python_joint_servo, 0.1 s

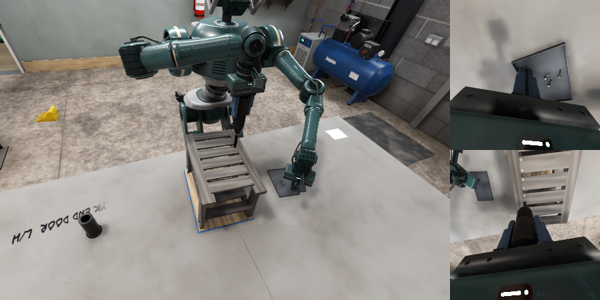R joints 107 33 -83 101 -73 103 -110, 423 -113 358, 1 0 -100, 0 -100 0, 37. L joints 77 10 -107 49 -94 76 -6, 564 134 18, -3 18 -98, -75 -66 -9, 3. Torso joints 397. Base. Camera 914 -435 735, -63 36 -69, 41 90 10
right.servo_j([1.872, 0.576, -1.455, 1.758, -1.269, 1.792, -1.913])
right.gripper.move(0.037)
left.servo_j([1.344, 0.174, -1.859, 0.861, -1.637, 1.323, -0.097])
left.gripper.move(0.003)
torso.move(0.397)
base.move(0.000, 0.000, 0.000)

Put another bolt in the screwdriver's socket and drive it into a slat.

right.servo_j([1.866, 0.576, -1.459, 1.760, -1.270, 1.787, -1.910])
right.gripper.move(0.000)
left.servo_j([1.339, 0.226, -1.830, 0.917, -1.625, 1.269, -0.097])
left.gripper.move(0.007)
